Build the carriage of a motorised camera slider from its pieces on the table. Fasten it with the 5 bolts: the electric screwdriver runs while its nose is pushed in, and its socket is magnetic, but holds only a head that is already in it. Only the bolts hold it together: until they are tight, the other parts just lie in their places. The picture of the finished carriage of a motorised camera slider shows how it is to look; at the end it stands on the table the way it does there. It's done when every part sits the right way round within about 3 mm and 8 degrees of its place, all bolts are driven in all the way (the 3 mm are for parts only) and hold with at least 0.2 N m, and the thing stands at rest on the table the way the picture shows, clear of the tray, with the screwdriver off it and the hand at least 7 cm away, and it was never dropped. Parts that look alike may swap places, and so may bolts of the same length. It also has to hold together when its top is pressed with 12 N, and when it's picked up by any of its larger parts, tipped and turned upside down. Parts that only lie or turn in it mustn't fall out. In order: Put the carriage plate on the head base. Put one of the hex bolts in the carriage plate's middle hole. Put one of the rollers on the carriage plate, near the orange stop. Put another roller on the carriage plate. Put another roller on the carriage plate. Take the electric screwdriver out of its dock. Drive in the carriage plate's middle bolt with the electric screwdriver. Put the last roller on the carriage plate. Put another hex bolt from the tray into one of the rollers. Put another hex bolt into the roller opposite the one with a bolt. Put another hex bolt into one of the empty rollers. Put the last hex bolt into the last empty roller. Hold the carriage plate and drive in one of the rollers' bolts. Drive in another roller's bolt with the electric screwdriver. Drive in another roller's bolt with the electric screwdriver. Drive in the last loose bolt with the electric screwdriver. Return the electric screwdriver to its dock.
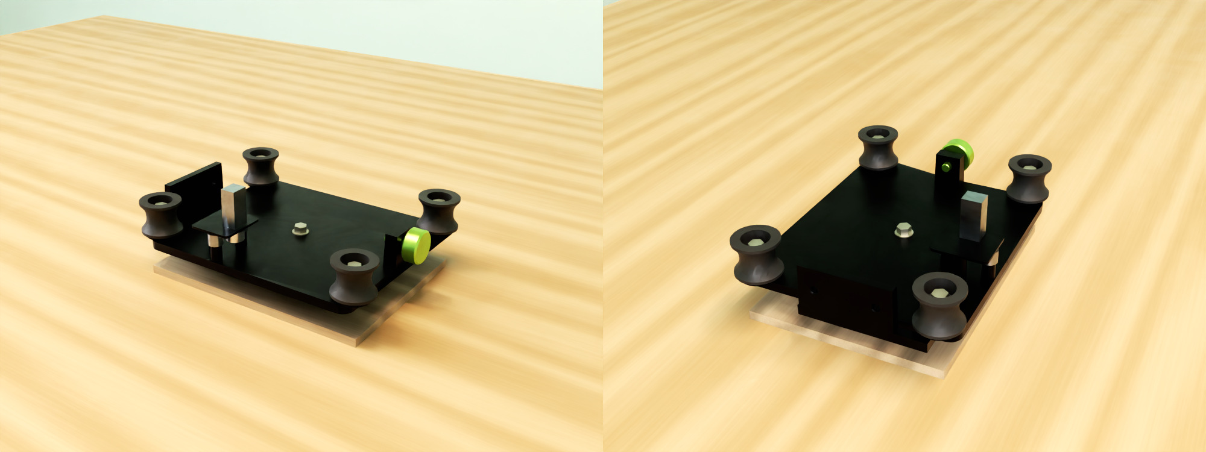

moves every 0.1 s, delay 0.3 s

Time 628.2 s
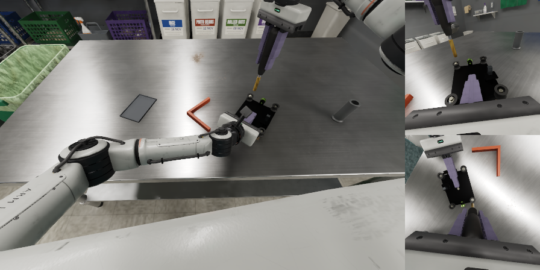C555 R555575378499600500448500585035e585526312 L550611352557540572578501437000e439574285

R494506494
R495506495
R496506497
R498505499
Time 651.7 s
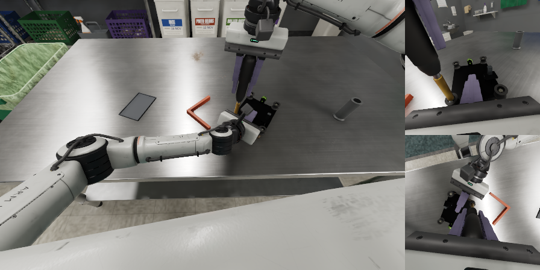C555 R530580347501600500405501530035e593528310 L550610353556540573579501439000e440574284

R500504500
R501504500
R502504500
R503505501
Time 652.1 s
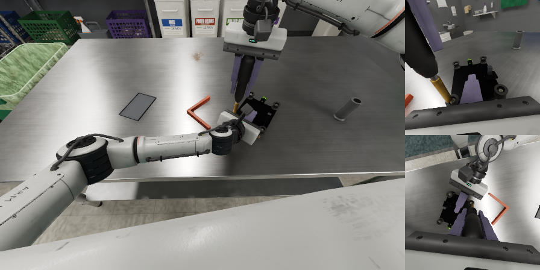C555 R529580346500600500405500530035e593528310 L550610353556540573579501439000e440574284

hold
R502504500
R502503500
R501502500
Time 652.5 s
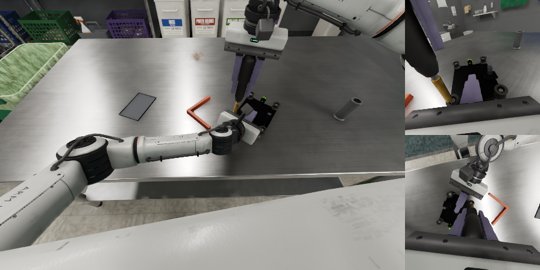C555 R529580346499600500405499530035e594529310 L550610353556540573579501439000e440574284

R501502500
hold
hold
hold
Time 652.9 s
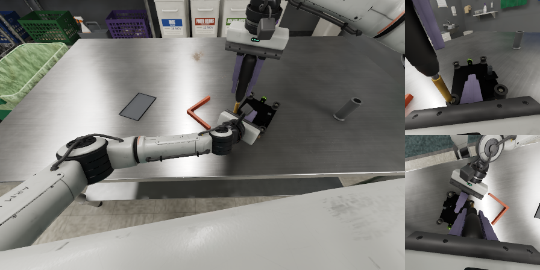C555 R530579347499600499405499530035e594529310 L550610353556540573579501439000e440574284

hold
hold
hold
hold
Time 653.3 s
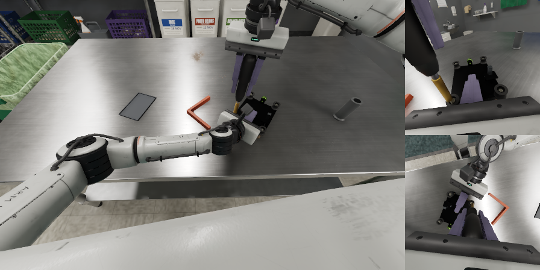C555 R530579346499600499405499530035e594528310 L550610353556540573579501439000e440574284

R501500500
R501496500
R501493500
R500487500
R500486500
R500489501
R500493501
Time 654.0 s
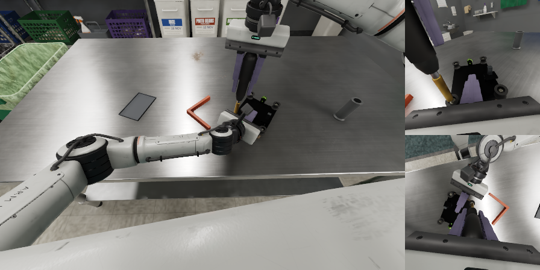C555 R530578346500600499405500530035e594528309 L550610352556540573579501439000e440574284

R500494500e500492499
hold
hold
hold
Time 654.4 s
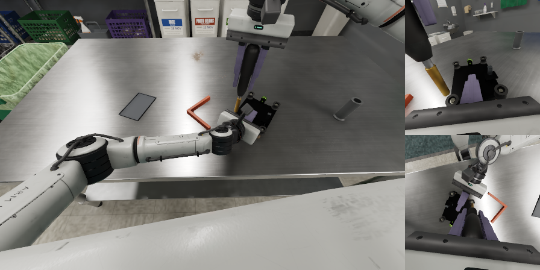C555 R530574346500600499405500530035e593526310 L550610353556540573579501439000e440574284

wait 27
R500499501
hold
R501500503
R503501505
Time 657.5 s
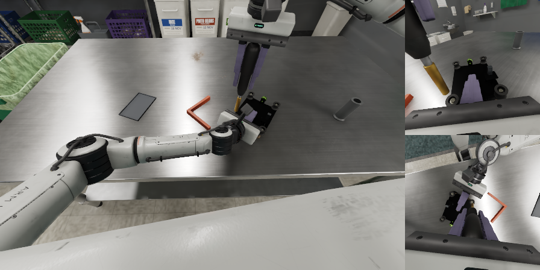C555 R530573346500600499405500530035e593524309 L550610353556540573579501439000e440574284

R503502506
R502503506
R501502504
R500501501
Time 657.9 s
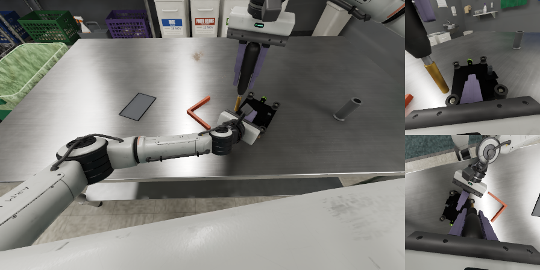C555 R531573348500600499405500530035e593525309 L550610353556540573579501439000e440574284

R500500500
hold
hold
hold
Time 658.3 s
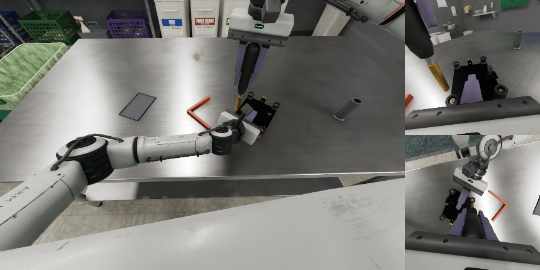C555 R531575349500600499405500530035e593525310 L550610352556540573579501439000e440574284

hold
hold
hold
hold
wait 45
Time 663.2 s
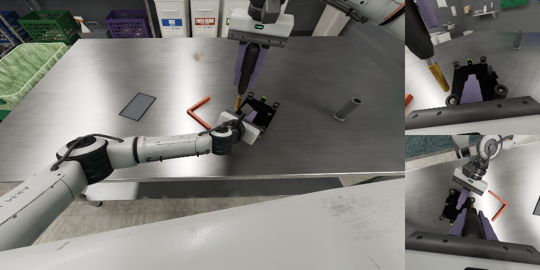C555 R531575349500600499405500530035e593525310 L550610353556540573579501439000e440574284

hold
hold
hold
hold
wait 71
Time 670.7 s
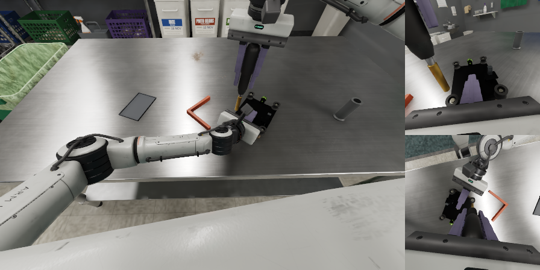C555 R531575349500600499405500530035e593525310 L550610353556540573579501439000e440574284

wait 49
R500500499
R500501498
R499503495
R499506492
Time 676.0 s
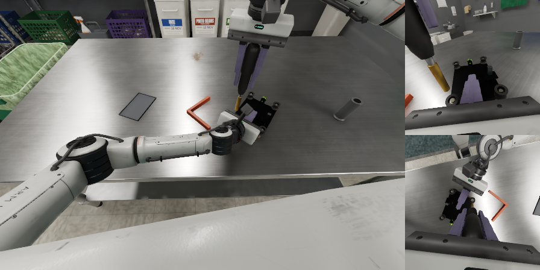C555 R531575349500600499405500530035e593525310 L550610353556540573579501439000e440574284

R499507491
R499506494
R499505497
R499504499
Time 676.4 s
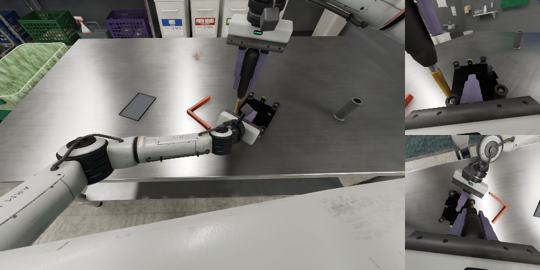C555 R531577346500600499405500530035e594526309 L550610352556540573579501439000e440574284

R500503500
hold
R500501500
R500502500
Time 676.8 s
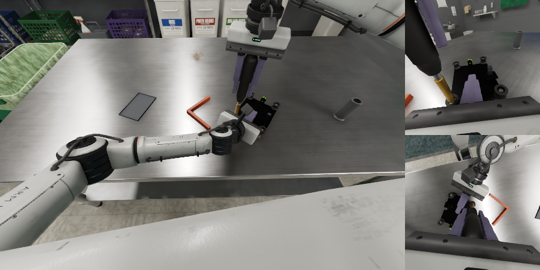C555 R530579345500600499405500530035e595527309 L550610352556540573579501439000e440574284

R500503500
R500504501
R499505502
R499504503
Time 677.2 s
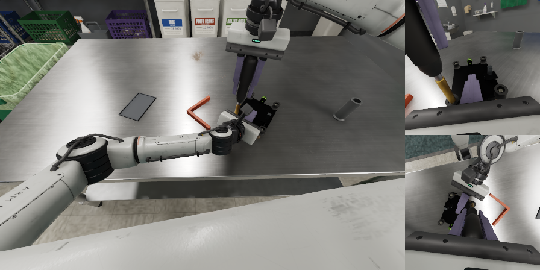C555 R530580345500600499405500530035e595527309 L550610353556540573579501439000e440574284

R499503504501500501500
R499503505
R499503505
R500504504
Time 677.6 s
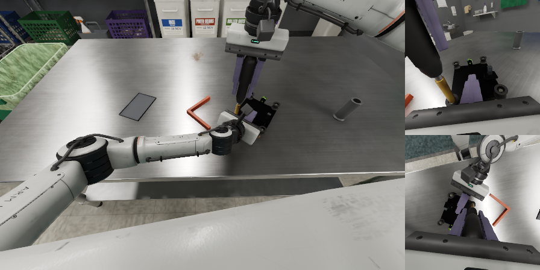C555 R530580346500600498405501530035e594528309 L550610353556540573579501439000e440574284

R498502504
hold
R499502504
hold
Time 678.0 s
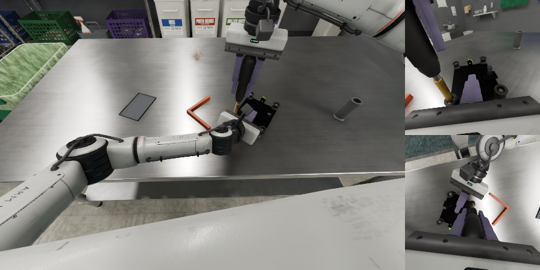C555 R530580347500600499405500530035e594528310 L550610353556540573579501439000e440574284

R499502502
R500502501
R500502500
R501502500
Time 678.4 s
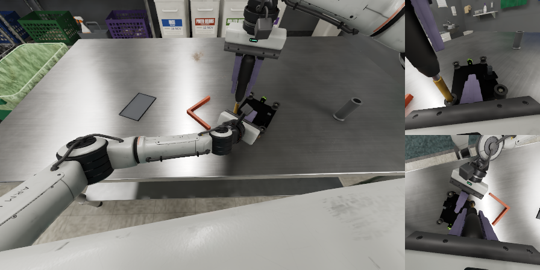C555 R530580347500600498405501530035e593528310 L550610353556540573579501439000e440574284

R501502500
hold
R500501501
R499500501
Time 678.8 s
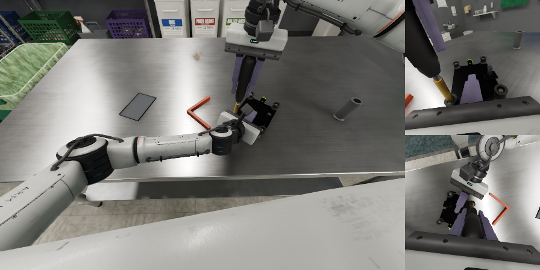C555 R530580347500600499405500530035e594528310 L550610353556540573579501439000e440574284

hold
hold
hold
hold
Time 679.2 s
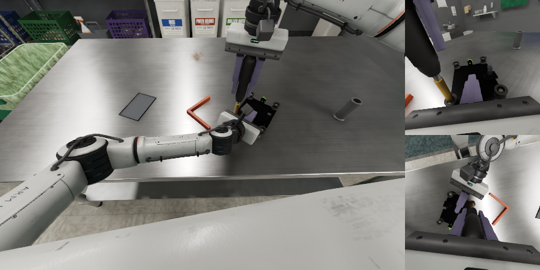C555 R530580347500600499405500530035e594528309 L550610353556540573579501439000e440574284

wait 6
R500504501
R500505501
hold
R500504501
R500505500
hold
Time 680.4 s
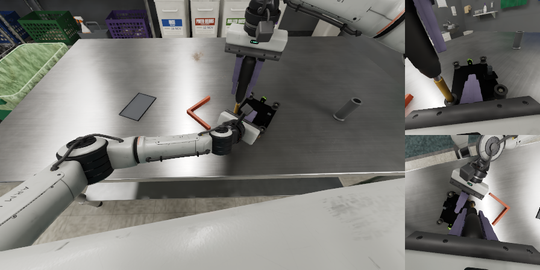C555 R530581347500600499405500530035e594528310 L550610353556540573579501439000e440574284

R499505501
hold
R500505501
hold
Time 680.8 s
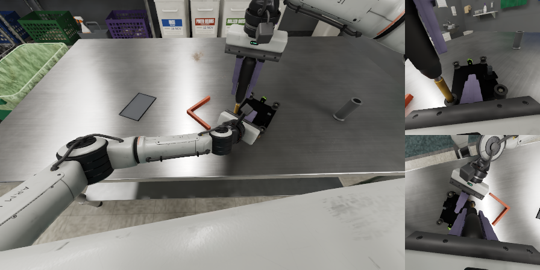C555 R530581347500600499405500530035e594528309 L550610353556540573579501439000e440574284

R500505501
hold
R499506501
hold
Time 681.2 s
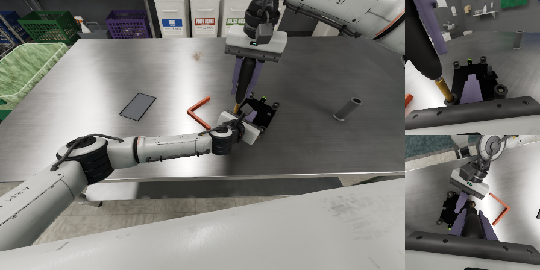C555 R530581347500600499405500530035e594528310 L550610353556540573579501439000e440574284

hold
R500505501
hold
hold
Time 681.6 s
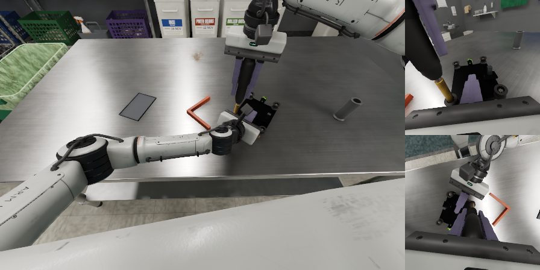C555 R530582347500600499405500530035e594529310 L550610353556540573579501439000e440574284

R500505501
R500506501
hold
hold
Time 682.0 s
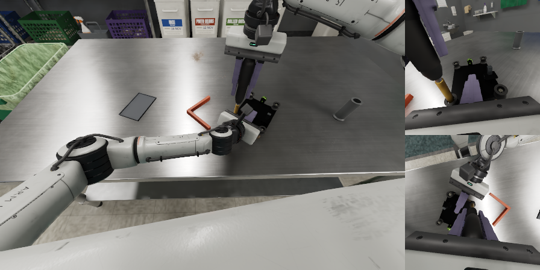C555 R530582347500600499405500530035e594529310 L550610353556540573579501439000e440574284

hold
hold
hold
R499505501
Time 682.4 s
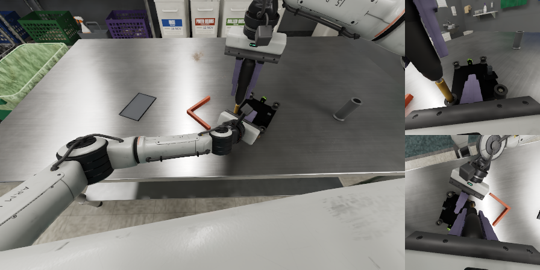C555 R530582347500600499405500530035e594529310 L550610353556540573579501439000e440574284

R499506501
hold
R500505501
hold
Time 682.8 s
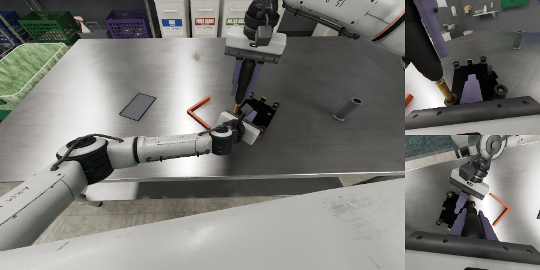C555 R530583347500600499405500530035e594529310 L550610353556540573579501439000e440574284

hold
hold
hold
hold
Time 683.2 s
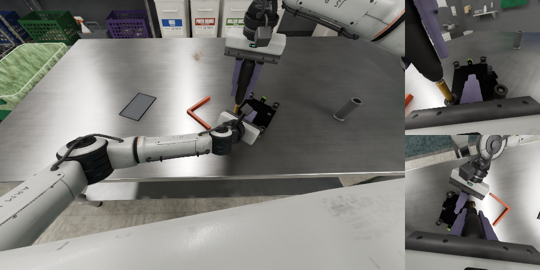C555 R530583347500600499405500530035e594529310 L550610353556540573579501439000e440574284

hold
hold
Re497526502
Le501499501
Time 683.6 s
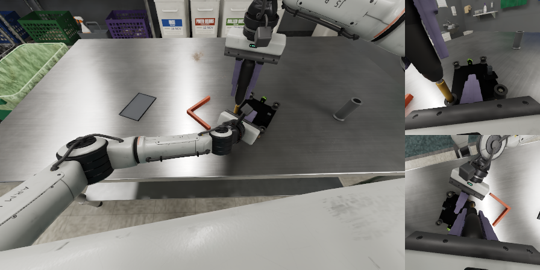C555 R530583347500600499405500530035e594529310 L550610353556540573579501439000e440574284

Re500511500
R500504500
R500499500
R500492501e501490499
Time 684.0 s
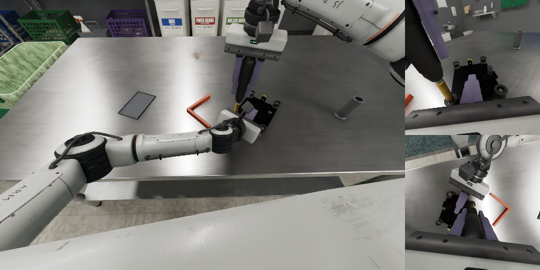C556 R530580344500600499405500532035e593531307 L550607350557540571578501437000e439572284

R500486501e501482499
R499478500e500478499
R499479500
R500486500e499486499
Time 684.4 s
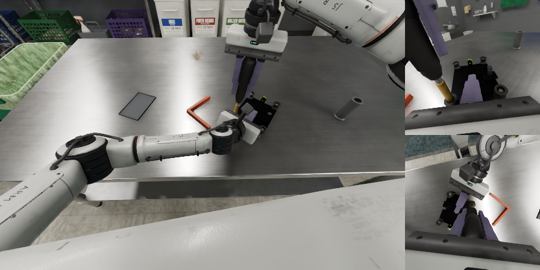C555 R530581346500600499405500530035e593533310 L550610353556540573579501439000e440574284

R501491501
R501493500e500490499
hold
R500497500e500492499
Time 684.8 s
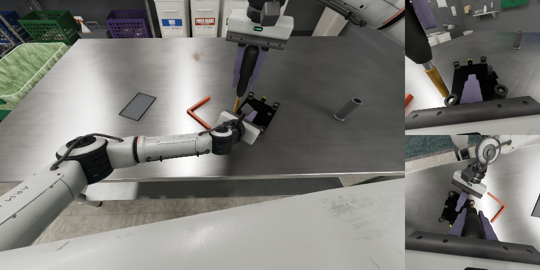C555 R530574347499600500405499530035e593526310 L550610353556540573579501439000e440574284

hold
hold
hold
hold
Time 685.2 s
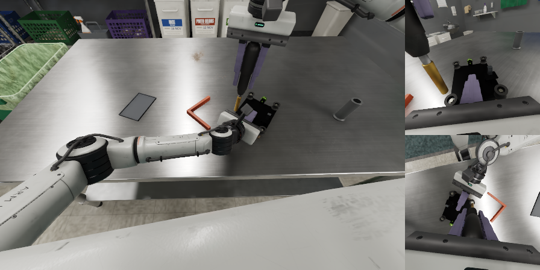C555 R530572347499600500405499530035e593522309 L550611353556540573579501439000e440574284

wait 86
R501499501500501500500
R505499503500505499500
R511498506500511499500
R517498509500518499500
R525498513500526499500
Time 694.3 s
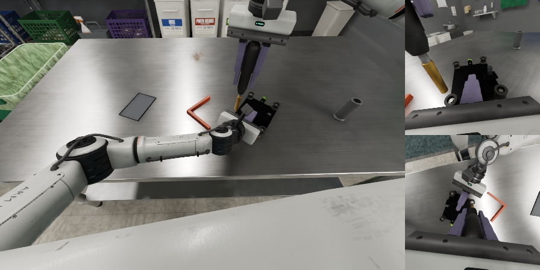C555 R530572347499600499405500532035e593522309 L550610352556540573579501439000e440574284

R531497516500531498500
R534497516500534498500
R535497515501534498500
R537496514501535498500
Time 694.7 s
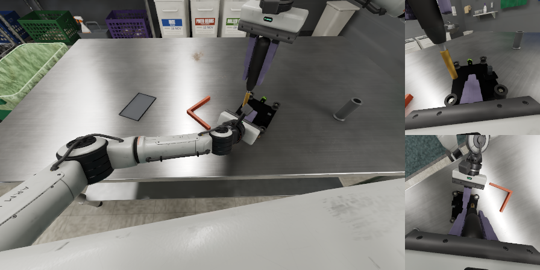C555 R539572351501600499420501560035e596522308 L550610352556540573579501439000e440574284

R537496512501535498500
R538496511501535498500e512496491
R538496510502535498500 L500501500
R539495509502535499500 L500500500
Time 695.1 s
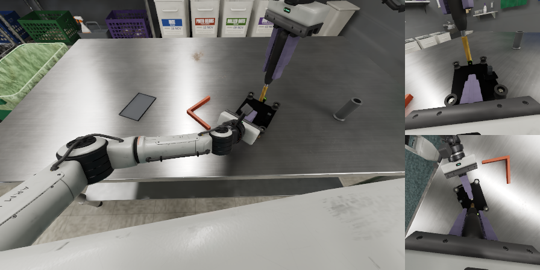C555 R557570358503600498467503594035e602522304 L550610352556540573579501439000e440574284

R539495507502535499500 L499497499
R540495505502535499500 L497490499499499501500
R540495503502535499500 L491482498498499501514
R541495502502535499500 L481479496496499501506
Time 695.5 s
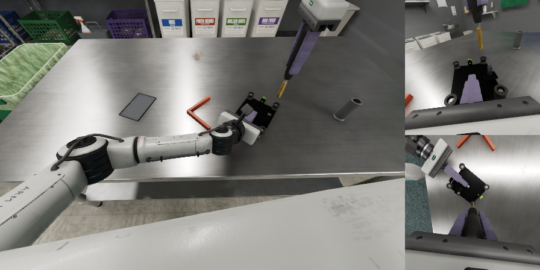C555 R572569362504600498514501599035e606521301 L550611352556540573579501439000e440574284

R540495501502535499500 L469480493494498503509
R540496499502535499500 L459483489492497504500
R540496497502535500500 L453486487491497504512
R540496495502535500500 L449488487490496504500
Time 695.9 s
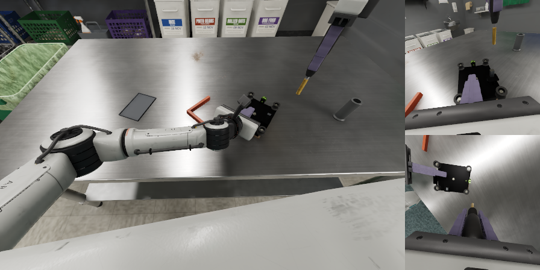C555 R589568363504600499563498578035e611521297 L544604351554544572580499440000e435569286

R540497494502535500500 L447489487490496505504
R539498493502535500500 L447489486490496505500e461478492
R539498491501535500500 L448488486490496505505
R539499489501535500500 L448488486489497505500
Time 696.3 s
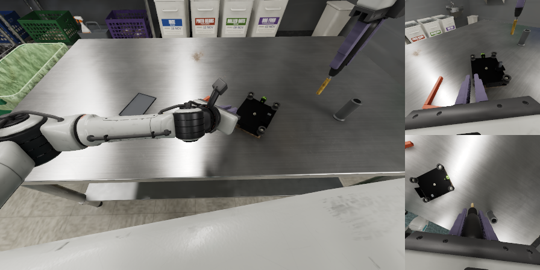C555 R607566361503600499594497535035e616522293 L523598345547557567583496445016e419560287

R538499488502535501500 L448488486489497505504
R537499488502534501500e509499487 L448488486490496505500
R533500488501530500500 L448487486490496505505
R526500490500524500500 L447487486490495505500
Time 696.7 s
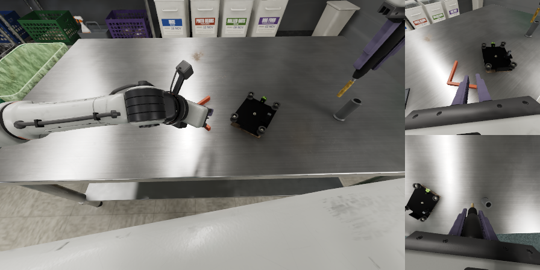C555 R624566357502600500598498482035e620523288 L500593339540569560586494450025e402549282

R518500493500517500500 L447487485490495506504
R510500497500509500500 L447488485490495506500
R504499499 L447487485491495506505
R501499500500501499500 L447487485491495506500
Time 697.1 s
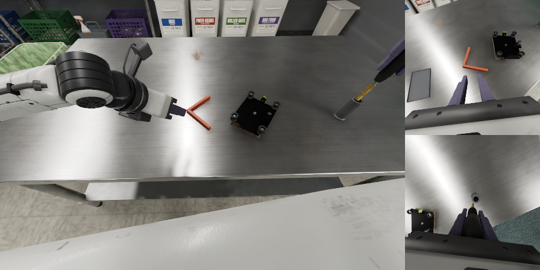C555 R637566353500600500581500441035e623522284 L475586331529581551590494458034e385537270

L447487485490495506504
L447487486490495506500
L448488486491495506504
L449487486491495506500
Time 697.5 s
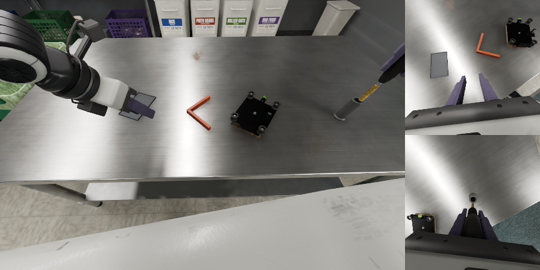C555 R639566353501600500579499439035e623522284 L455581325520588542593496464043e378533260

R499498499 L453487487492496505503e491490481
Re501499499 L462490489493496504500
L473495491495497503500e497495490
R500500500 L485497496497499502500
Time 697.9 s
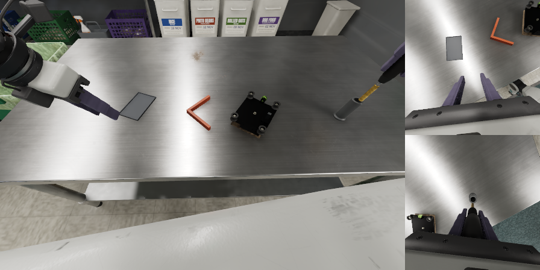C555 R639566353501600500579499439035e624522284 L433576319511594531596499471050e372530250

L493497499499499502500
L498500499
hold
hold
